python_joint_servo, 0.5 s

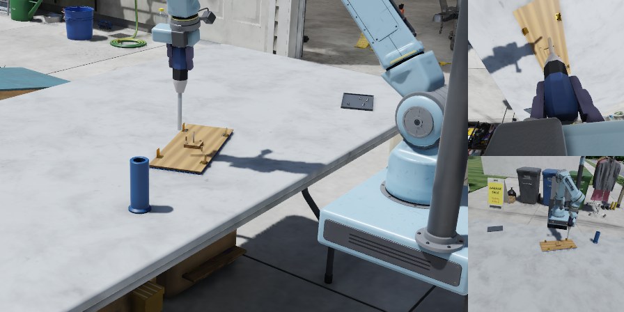R joints 2 36 29 82 -51 83 -97, 612 120 238, 4 -16 -99, 96 27 0, 33. Torso joints 460. Base. Camera -467 1405 680, 55 -75 -37, -80 -60 4
arm.servo_j([0.037, 0.624, 0.504, 1.429, -0.896, 1.441, -1.686])
arm.gripper.move(0.033)
torso.move(0.460)
base.move(0.000, 0.000, 0.000)

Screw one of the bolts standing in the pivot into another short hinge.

arm.servo_j([0.130, 0.659, 0.503, 1.430, -0.899, 1.367, -1.834])
arm.gripper.move(0.000)
